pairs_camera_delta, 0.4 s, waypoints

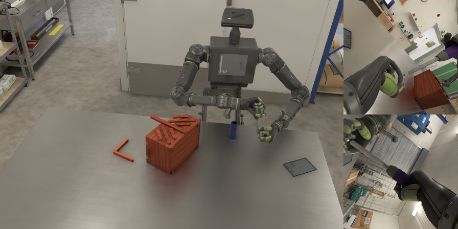R 470 0 1729, 63 53 -56, 78 -47 42, 0, tips 35 63 103, 20 37 69, 6 36 68, -10 32 63, -22 38 55. L 465 110 1896, -100 5 -7, -9 -67 74, 0, tips 18 -41 105, 19 -53 107, 7 -45 63, -10 -43 56, -22 -42 51. Base. Camera 2090, 1 -80 -60

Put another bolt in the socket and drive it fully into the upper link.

R: position x=-1 y=+1 z=+0 rotation rx=+0.2 ry=+0.0 rz=+0.2 thumb thumb_x=-1 thumb_y=+2 thumb_z=-1 index index_x=+1 index_y=+7 index_z=-11 middle middle_x=-1 middle_y=+8 middle_z=-9 ring ring_x=-1 ring_y=+10 ring_z=-12 little little_x=+0 little_y=+0 little_z=+0 | L: position x=-1 y=-2 z=-2 rotation rx=-0.1 ry=+0.1 rz=+0.0 thumb thumb_x=+2 thumb_y=-10 thumb_z=-6 index index_x=+2 index_y=+10 index_z=-6 middle middle_x=+0 middle_y=+0 middle_z=+0 ring ring_x=+0 ring_y=+0 ring_z=+0 little little_x=+0 little_y=+0 little_z=+0 | base forward=+0 left=+0 turn_left=+0.0
